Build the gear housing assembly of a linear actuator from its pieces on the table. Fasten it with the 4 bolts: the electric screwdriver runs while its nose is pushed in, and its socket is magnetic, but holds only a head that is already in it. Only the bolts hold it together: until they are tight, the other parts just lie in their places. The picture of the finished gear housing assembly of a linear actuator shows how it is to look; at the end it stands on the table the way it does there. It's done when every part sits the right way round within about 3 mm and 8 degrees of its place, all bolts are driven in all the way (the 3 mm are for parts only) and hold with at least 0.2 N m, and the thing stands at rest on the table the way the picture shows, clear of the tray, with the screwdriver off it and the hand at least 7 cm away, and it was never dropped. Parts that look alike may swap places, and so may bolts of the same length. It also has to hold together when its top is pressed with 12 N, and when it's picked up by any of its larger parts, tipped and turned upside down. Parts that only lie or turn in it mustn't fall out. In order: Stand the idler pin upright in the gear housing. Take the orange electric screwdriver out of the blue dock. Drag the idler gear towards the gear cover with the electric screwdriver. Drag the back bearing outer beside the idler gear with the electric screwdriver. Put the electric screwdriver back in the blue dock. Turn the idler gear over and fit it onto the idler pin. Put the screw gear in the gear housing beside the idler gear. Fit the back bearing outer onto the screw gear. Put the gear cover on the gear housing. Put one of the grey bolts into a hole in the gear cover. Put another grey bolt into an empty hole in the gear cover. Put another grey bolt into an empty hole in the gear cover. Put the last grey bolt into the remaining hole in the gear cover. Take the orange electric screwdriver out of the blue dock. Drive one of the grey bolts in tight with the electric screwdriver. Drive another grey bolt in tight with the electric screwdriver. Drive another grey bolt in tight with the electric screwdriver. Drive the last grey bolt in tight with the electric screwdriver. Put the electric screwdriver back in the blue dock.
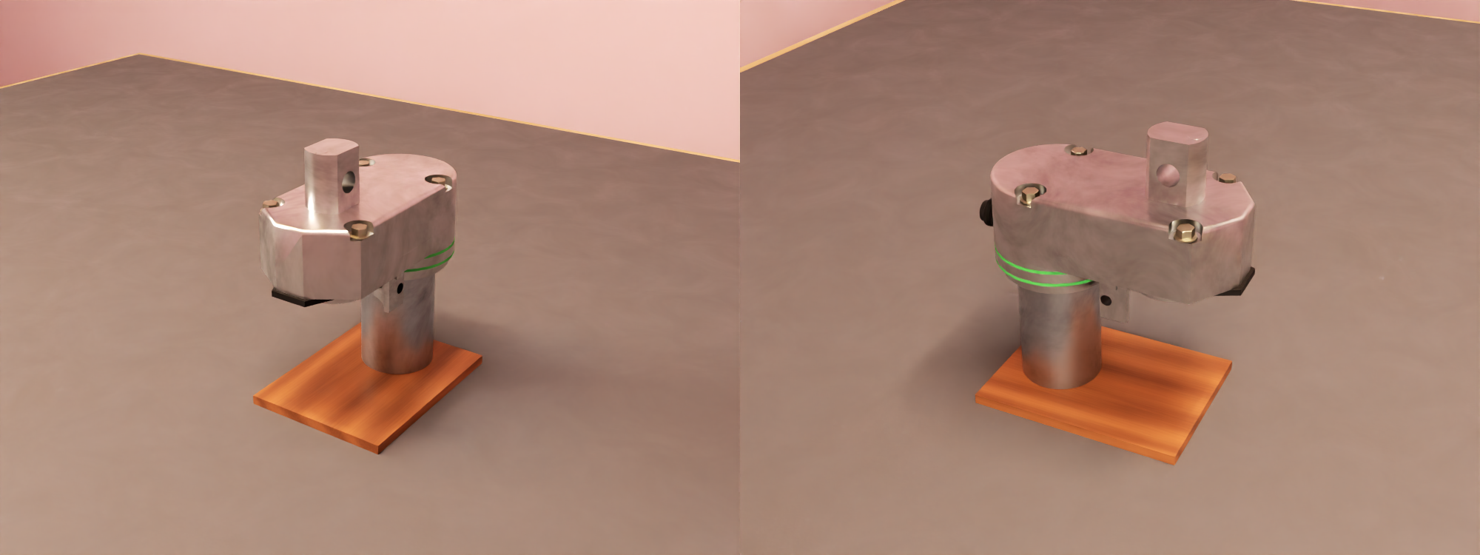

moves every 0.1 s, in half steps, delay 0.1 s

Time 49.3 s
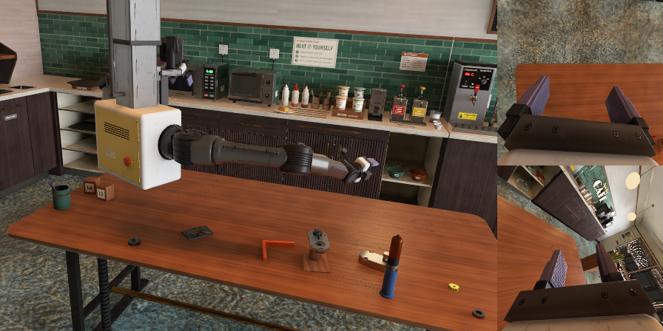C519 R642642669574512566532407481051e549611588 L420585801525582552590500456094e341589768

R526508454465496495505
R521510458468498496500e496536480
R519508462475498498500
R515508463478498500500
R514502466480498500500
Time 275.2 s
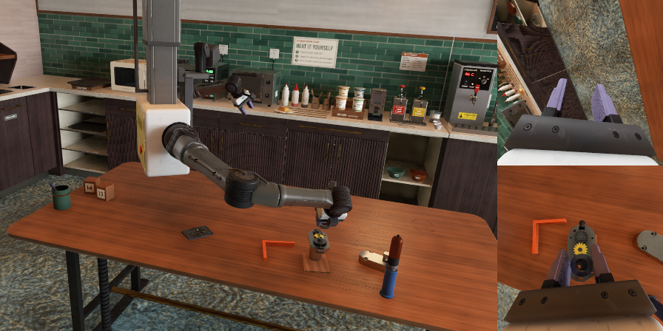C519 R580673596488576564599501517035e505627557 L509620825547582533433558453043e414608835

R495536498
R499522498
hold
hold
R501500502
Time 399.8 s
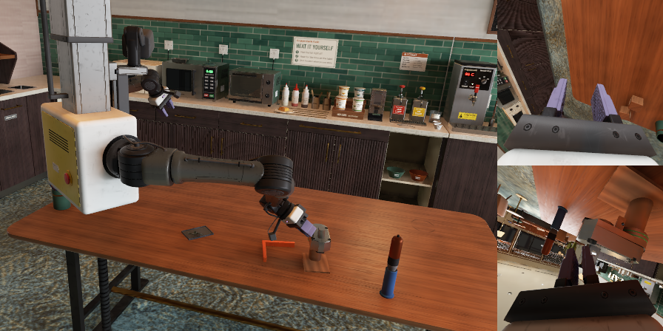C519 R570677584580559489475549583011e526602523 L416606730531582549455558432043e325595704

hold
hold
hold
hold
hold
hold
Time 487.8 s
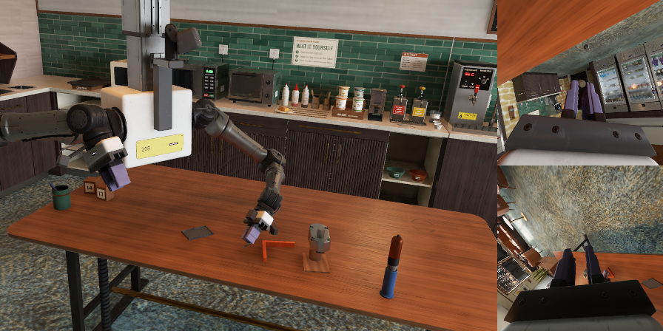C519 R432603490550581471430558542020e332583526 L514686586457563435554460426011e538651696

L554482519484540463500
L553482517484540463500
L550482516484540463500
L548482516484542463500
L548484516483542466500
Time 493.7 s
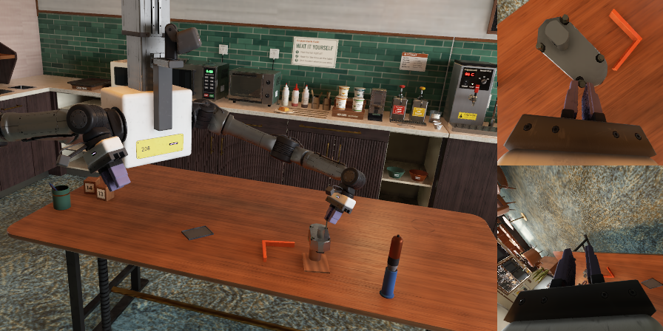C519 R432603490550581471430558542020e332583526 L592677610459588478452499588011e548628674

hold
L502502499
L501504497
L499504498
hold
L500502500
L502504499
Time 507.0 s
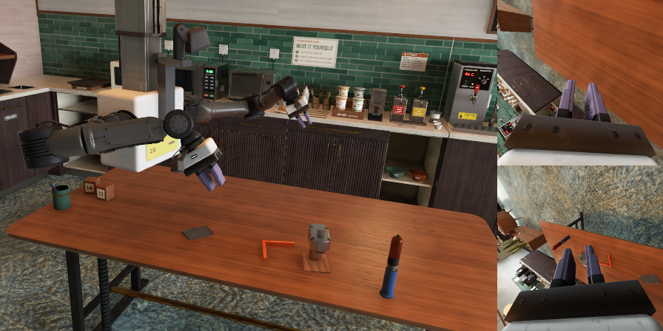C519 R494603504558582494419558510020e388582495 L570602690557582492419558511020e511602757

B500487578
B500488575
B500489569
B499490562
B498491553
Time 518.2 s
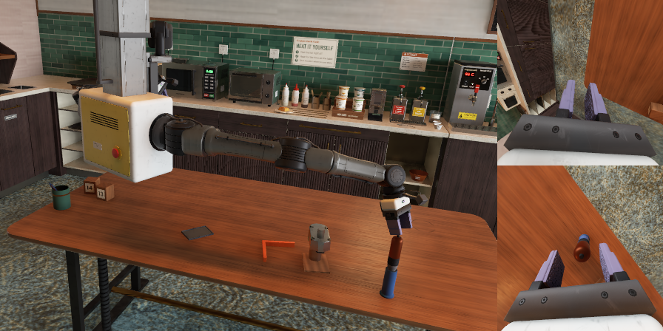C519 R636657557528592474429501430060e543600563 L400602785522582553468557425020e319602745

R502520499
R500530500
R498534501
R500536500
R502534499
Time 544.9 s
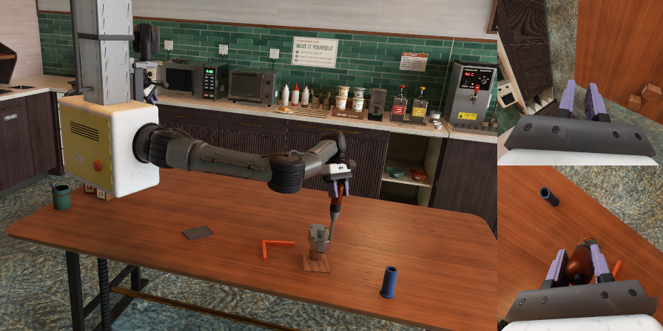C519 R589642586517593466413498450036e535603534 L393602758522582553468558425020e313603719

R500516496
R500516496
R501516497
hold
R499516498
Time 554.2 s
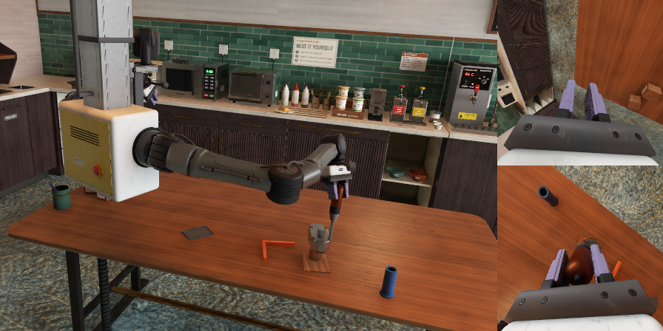C519 R589643586517593466413498450036e535612535 L393602758522582553468558425020e314606719

R501474502
R504464509499496498500
R506464530500492500500
R507470558500488500500
R499478579502484499500e513492555
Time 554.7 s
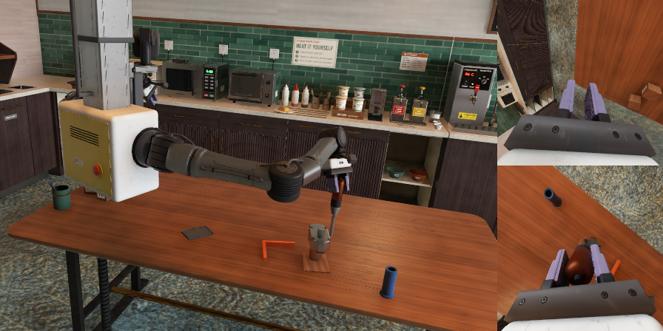C519 R590636588519592467415498448036e536610537 L392602758522582553468557425020e314606719

R479480585501480497500e510482544
R459482572501478497500e506474524
R441490545501480497500e501478497
R438498524502486499500
R450512510500490500500
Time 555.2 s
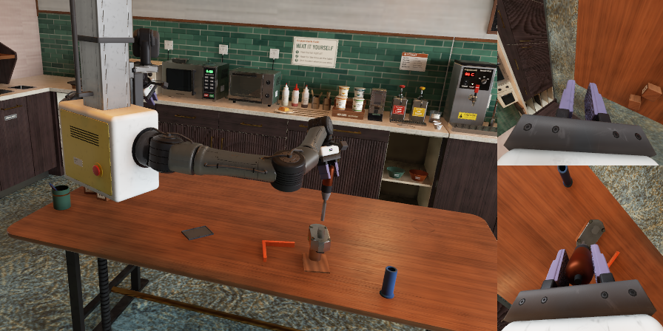C519 R583632606526592471425501434036e538606546 L392601758522582553468558425020e314606719

R467516505500494500500
R484520503
R494520501501498502500
R499518498
R502514499
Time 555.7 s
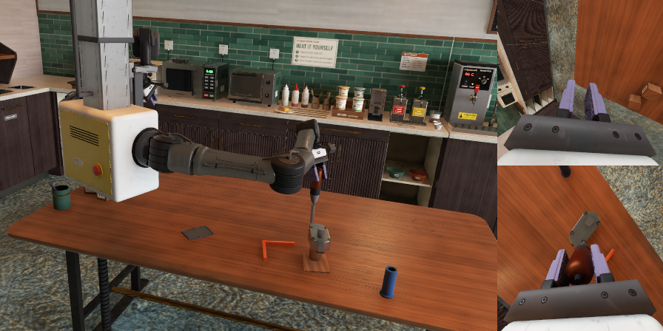C519 R574636608527592473429501430036e538607544 L392602758522582553468557425020e314606719

hold
hold
hold
R500498500
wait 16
R500500500
R500504500
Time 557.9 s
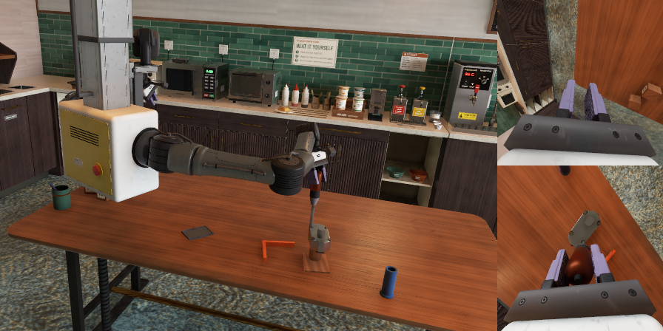C519 R575639608527592473429501430036e538608543 L392602758522582553468557425020e314606719

R500506500
R500504500
R500506500
hold
R500504500
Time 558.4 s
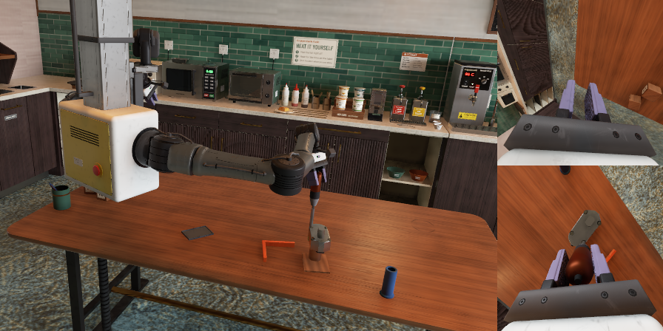C519 R575640608527592474429501430036e537608543 L392602758522582553468558425020e314606719

hold
R499504498
hold
R497504499
hold
R499506503
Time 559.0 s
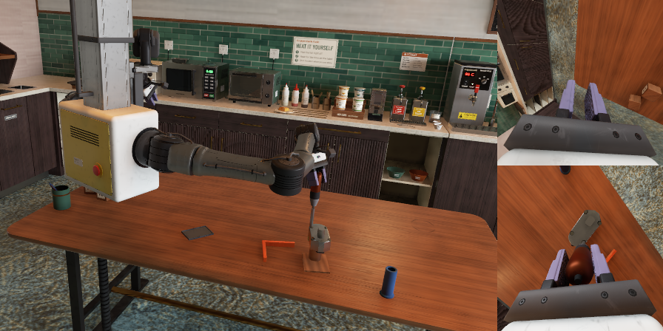C519 R575640608527592474429501430036e537608543 L392602758522582553468557425020e314606719

R501506502
R502504499
R499504498500500500500
hold
hold
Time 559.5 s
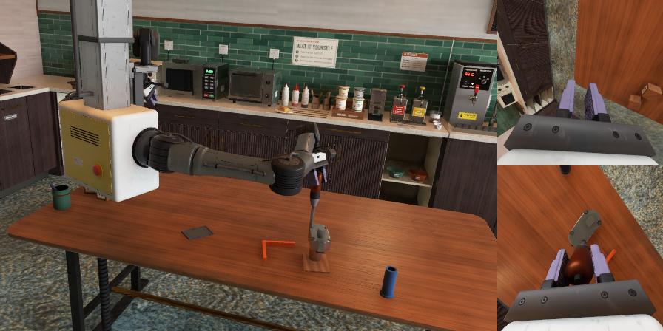C519 R575640608527592473429501430036e538609543 L392602758522582553468557425020e314606719

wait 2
R501504497
R502504495
R500506496
R498506496
R497504497
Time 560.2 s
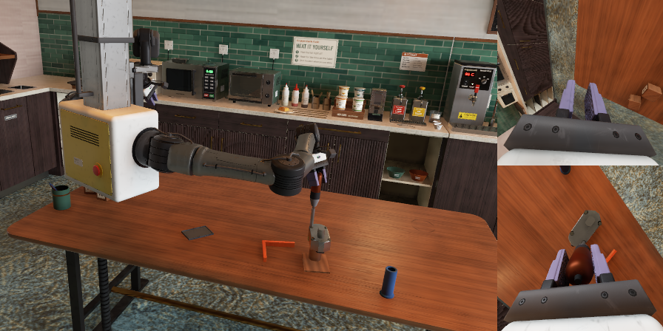C519 R575640608528593474429501430036e537608543 L392602758522582553468557425020e314606719

R499504498
hold
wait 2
R497506499
hold
R496506500
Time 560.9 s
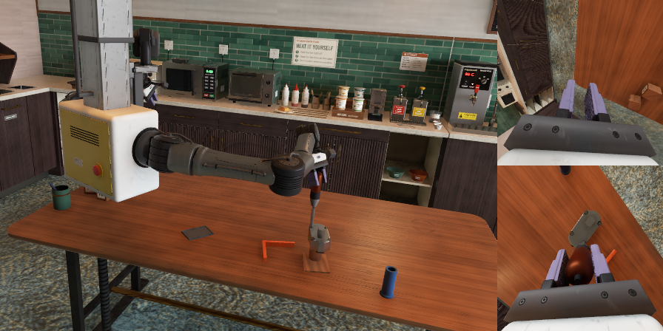C519 R575640608528592474429502430036e537609543 L392602758522582553468558425020e314606719

hold
R497504499
hold
R499506498
hold
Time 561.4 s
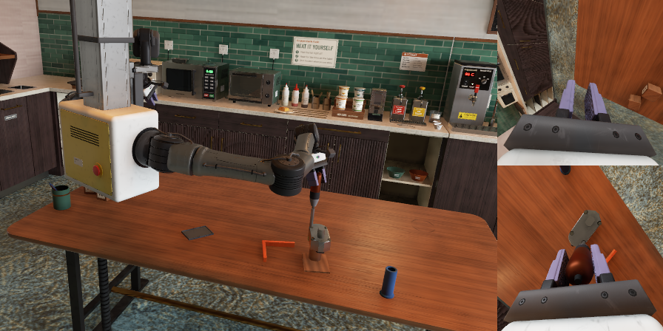C519 R575640608528592474429502430036e537609542 L392602758522582553468557425020e314606719

R497506499
hold
hold
hold
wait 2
R498506501
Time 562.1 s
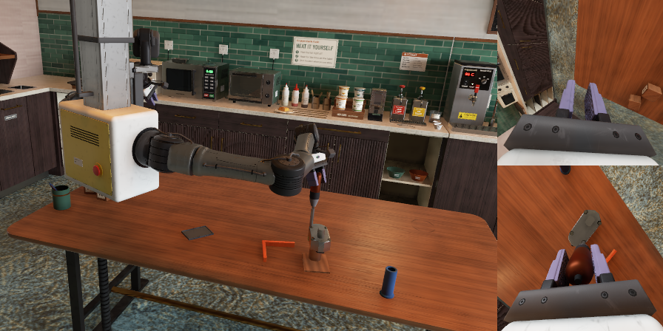C519 R574640608528592474429502430036e537609542 L392602758522582553468558425020e314606719

hold
R497504503
R499504498
R500506496
hold
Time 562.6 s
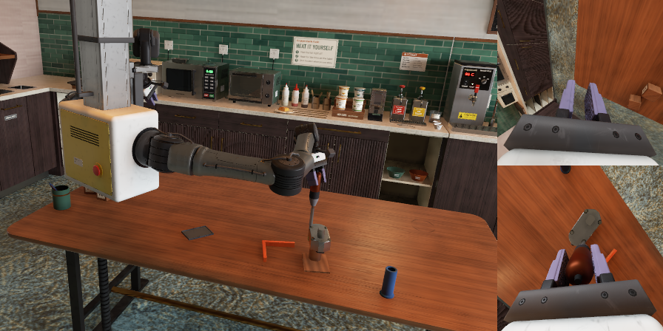C519 R574640608528592474429502430036e537609543 L392602758522582553468558425020e314606719

hold
hold
R500504500
R500506500
R502506499
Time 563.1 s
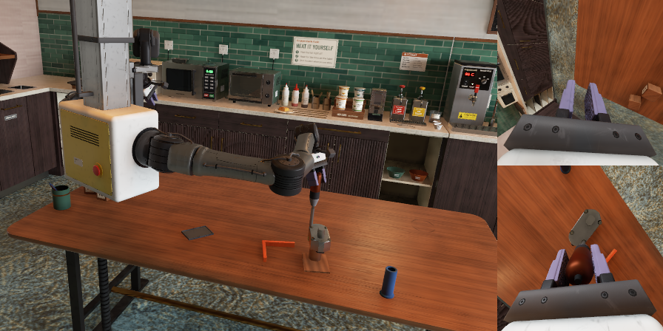C519 R575640608528593474429502430036e537609543 L392602758522582553468557425020e314606719

R502506499
R502504499
R502506499
R501506497
hold
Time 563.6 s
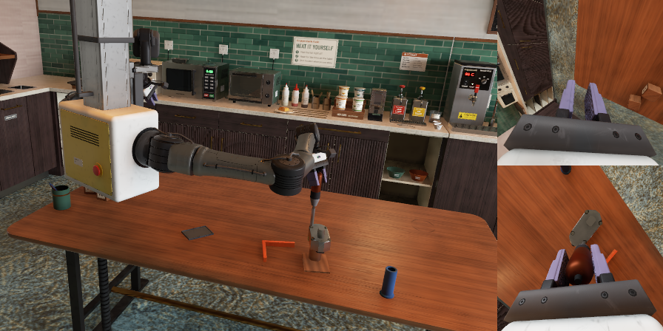C519 R575640608528592474429501430036e538609543 L392602758522582553468557425020e314606719

hold
hold
hold
hold
hold
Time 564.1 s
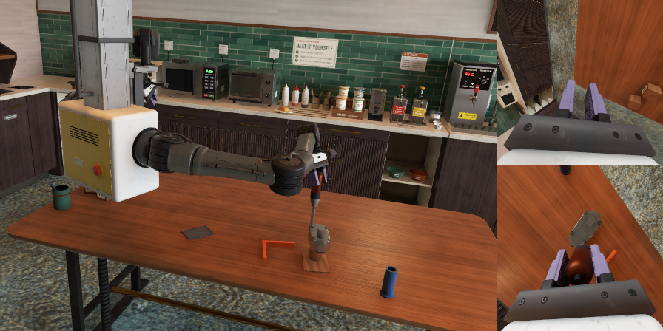C519 R575640608527592473429501430036e538609543 L392602758522582553468557425020e314606719

hold
R499504498
hold
R500506496
R499506494
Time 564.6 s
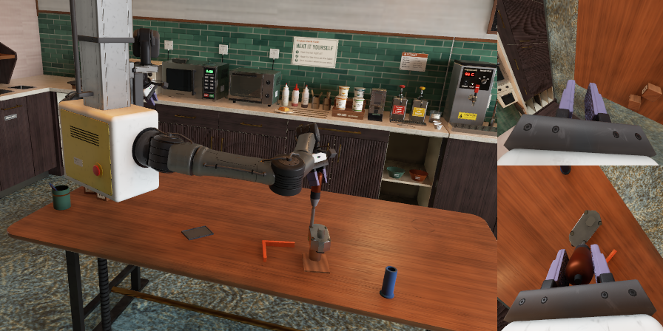C519 R575640608527593474429501430036e537609543 L392602758522582553468557425020e314606719

R498504494
R499504498
hold
R500506500
hold
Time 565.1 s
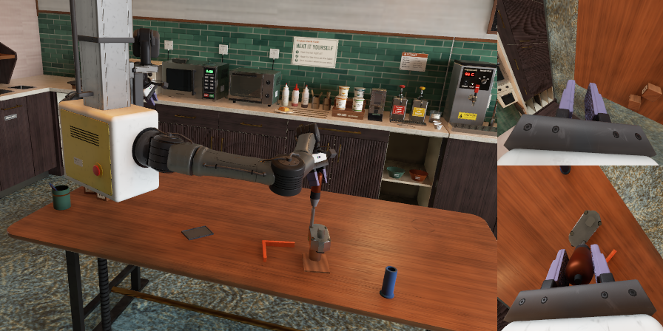C519 R575640608527593474429501430036e537609543 L392602758522582553468558425020e314606719

hold
hold
R498504494
hold
R496506495
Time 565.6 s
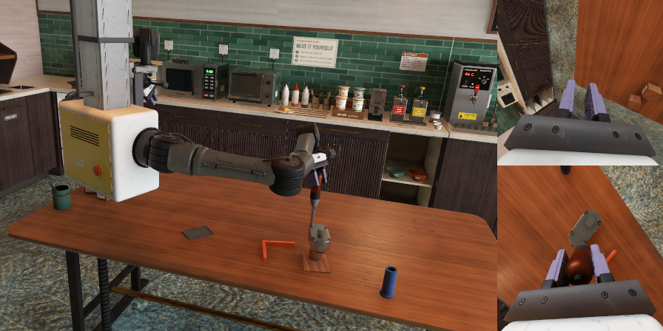C519 R575640608528593474429502430036e537609542 L392602758522582553468558425020e314606719

R495506498
R493506499
hold
R496506500
R496506500
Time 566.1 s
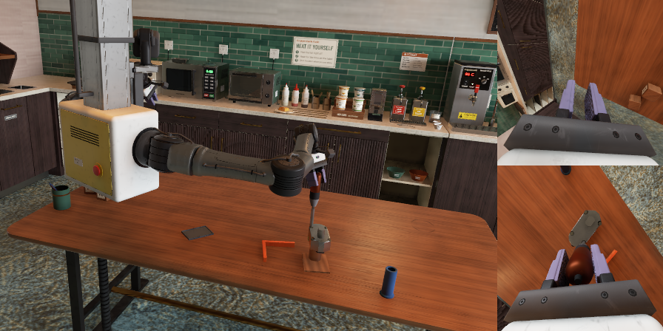C519 R574640608529592474429503430036e537609542 L393602758522582553468558425020e314606719

R494506501
R494506502
R497506503
hold
R497506503
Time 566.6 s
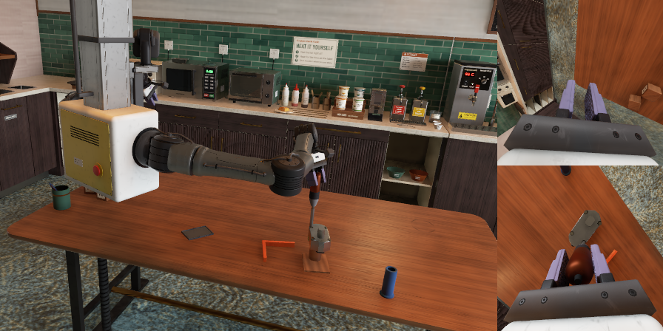C519 R574640608529592473429502430036e537609543 L393602758522582553468557425020e314606719

R497506503
R499506503
R499506503
R500506504
R496506502
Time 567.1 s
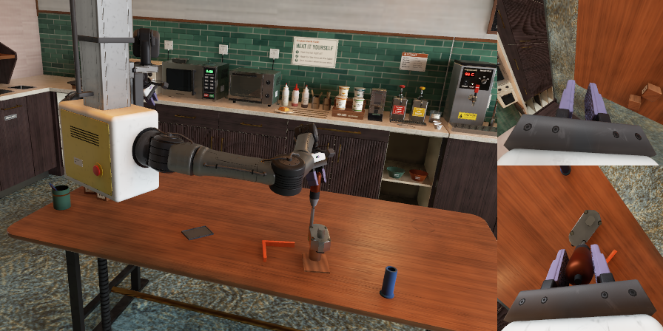C519 R574640609528592473428501430036e538609544 L393602758522582553468557425020e314606719

R496506500
hold
hold
R498506501
hold
R501504502
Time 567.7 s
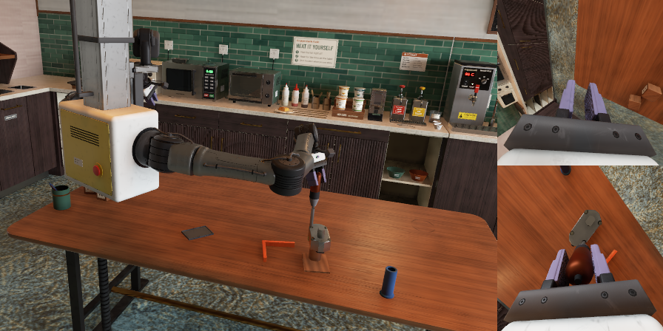C519 R574640609528592473429501430036e538609544 L393602758522582553468557425020e314606719

R502506504
R501506502
R503506501
R498504501
R498500501
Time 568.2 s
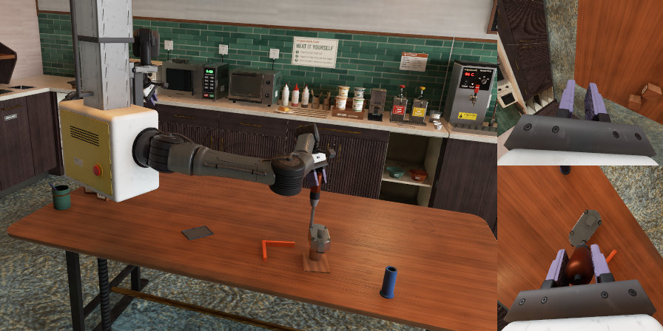C519 R575641609528592473429501430036e538609544 L392602758522582553468557425020e314606719

R498504501500500500500
hold
R498506501500500500500
R500508500498500501500
R500510500497500499500
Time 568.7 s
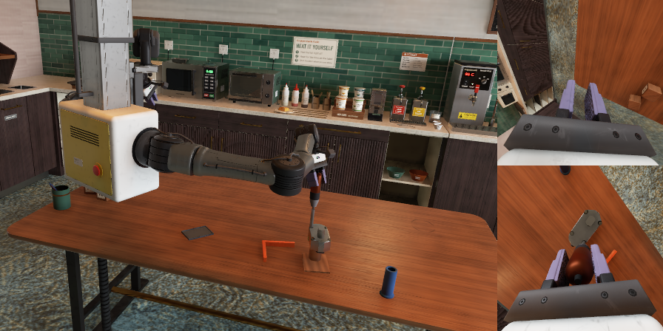C519 R575641609528592472428501430036e538609544 L392602758522582553468558425020e314606719

R500510500
R499510498
R499510498
R499510498500500500500
R499512498
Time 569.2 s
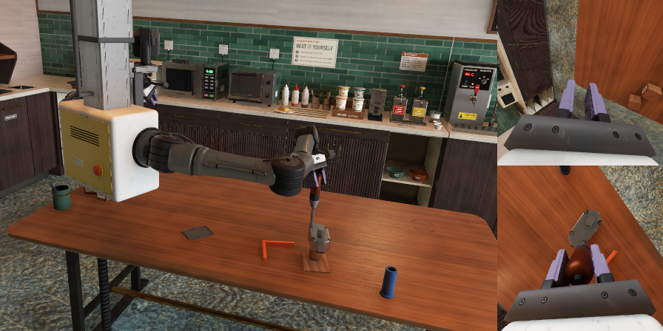C519 R575642609528592472429500430036e538609544 L393602758522582553468558425020e314606719

R499512498499500503500
hold
R497514499
R497514499
hold
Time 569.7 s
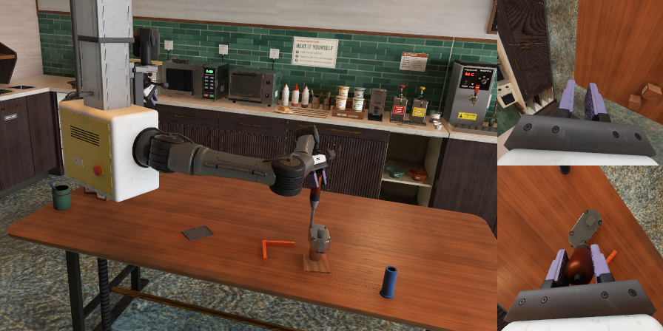C519 R575642609527592472429500430036e538610544 L393602758522582553468558425020e314606719

R497514499
hold
hold
hold
R497514499500498500500
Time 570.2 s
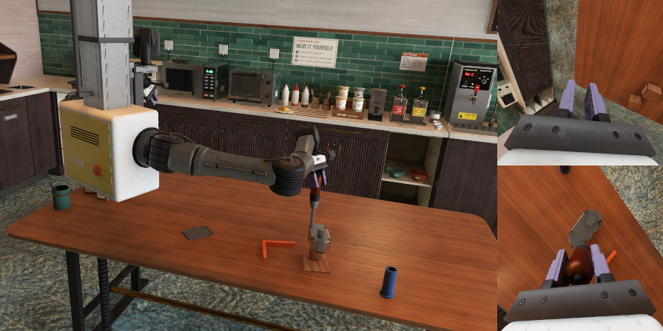C519 R575642609527592472429500430036e538610544 L393602758522582553468558425020e314606719

hold
hold
hold
hold
R499512498498500501500
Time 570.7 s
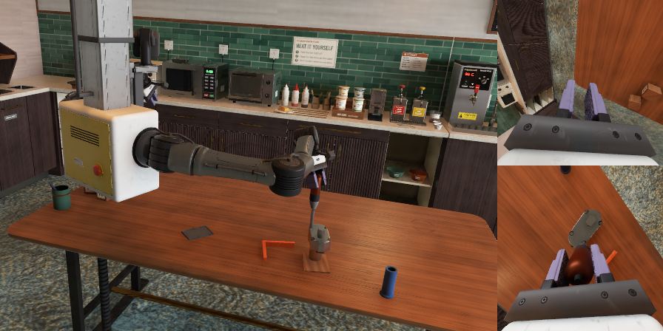C519 R575643609528592472429500429036e538610544 L393602758522582553468558425020e314606719

hold
R497512499
R497512499
R497514499
hold
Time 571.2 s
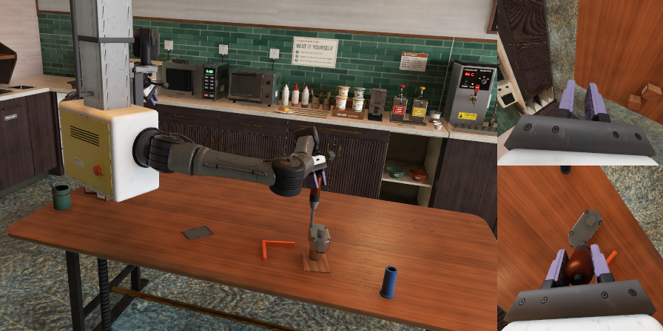C519 R575643609528592472429500429036e538610544 L393602758522582553468558425020e314606719

hold
hold
hold
hold
R499514498
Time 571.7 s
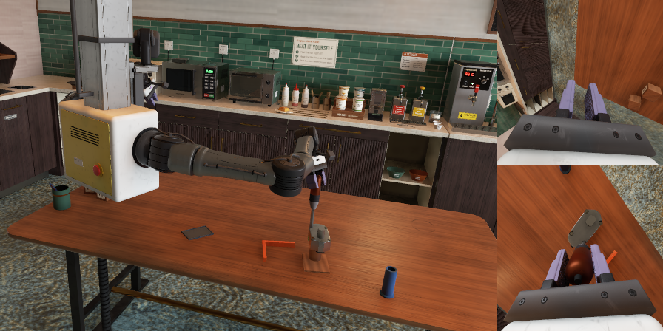C519 R575643609528592472429500429036e538610544 L393602758522582553468558425020e314606719

hold
hold
R497500499
hold
R498502501
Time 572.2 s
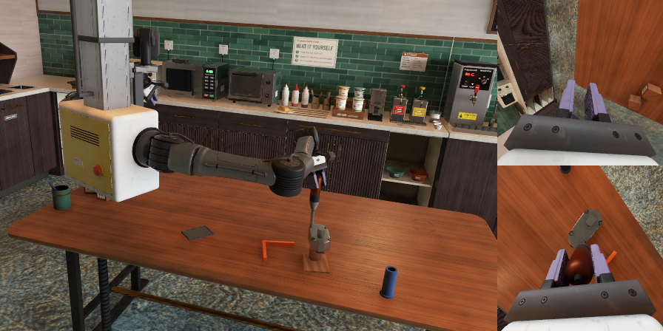C519 R575643609528592472429500429036e538610545 L393602758522582553468558425020e314606719

hold
R500504500501500502500
hold
hold
hold
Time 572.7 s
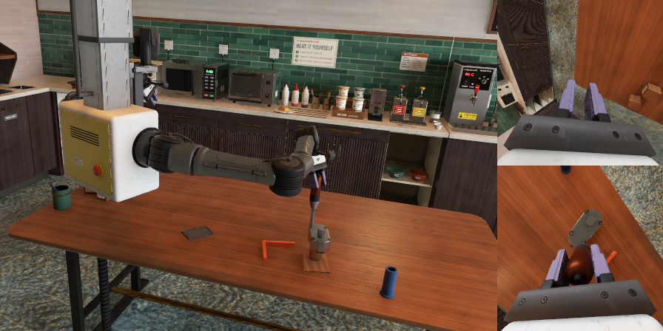C519 R575643609528592472429499429036e538610545 L393602758522582553468557425020e314606719

hold
hold
hold
hold
hold
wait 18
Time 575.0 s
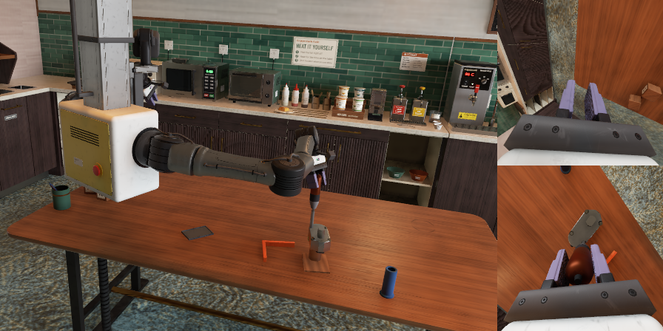C519 R575643609528592472429499429036e538610545 L392602758522582553468557425020e314606719

R497500499
R497490499
R498480501
R500468500
R499462498499496503500
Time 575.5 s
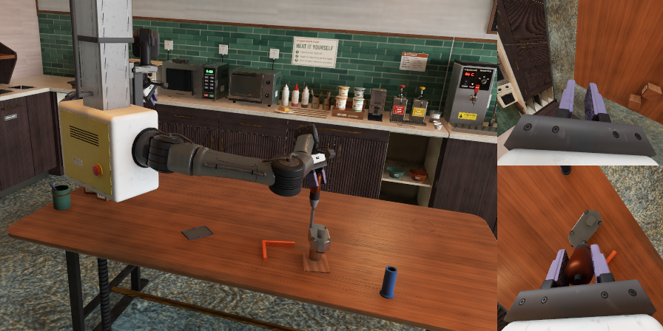C519 R575640609528592472429500429036e538609544 L392602758522582553468557425020e314606719

R501462491500490500500
R499464477503480501500
R497472451503466501500
R496484430503456501500
R496492424503454501500
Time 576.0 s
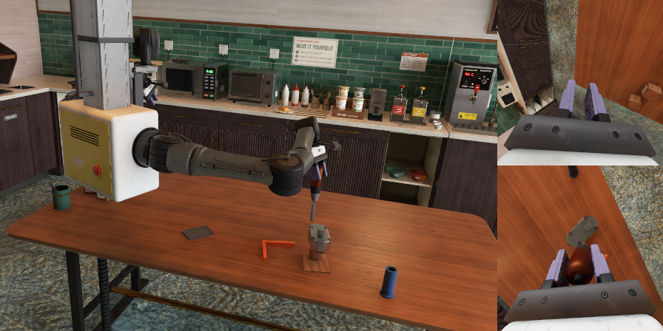C519 R574632602532593479444500417036e536606538 L392602758522582553468558425020e314606719

R494500431502458499500
R495508448499466498500
R499514466499478498500
R500518485500488500500
R500518496
